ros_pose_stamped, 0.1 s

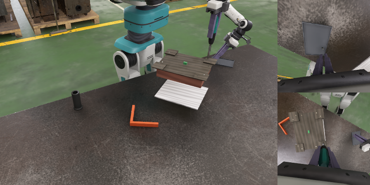R 529 -70 329, -3 0 -100, -2 100 0, 27. L 434 242 44, -40 -31 -86, 60 -80 1, 8. Base. Camera 1045 -1125 802, -56 58 -59, 72 69 0
right_pose: {position: {x: 0.5292, y: -0.0702, z: 0.3285}, orientation: {x: 0.009, y: -1.000, z: -0.001, w: 0.016}}
right_gripper: {position: 0.0268}
left_pose: {position: {x: 0.4342, y: 0.2416, z: 0.0441}, orientation: {x: 0.916, y: 0.306, z: -0.246, w: 0.085}}
left_gripper: {position: 0.0080}
base: {forward: 0.0000, left: 0.0000, turn_left: 0.000}

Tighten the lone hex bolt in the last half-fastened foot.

right_pose: {position: {x: 0.5300, y: -0.0706, z: 0.3295}, orientation: {x: 0.193, y: -0.981, z: 0.006, w: 0.019}}
right_gripper: {position: 0.0000}
left_pose: {position: {x: 0.4341, y: 0.2420, z: 0.0436}, orientation: {x: 0.916, y: 0.306, z: -0.246, w: 0.085}}
left_gripper: {position: 0.0090}
base: {forward: 0.0000, left: -0.0001, turn_left: 0.000}
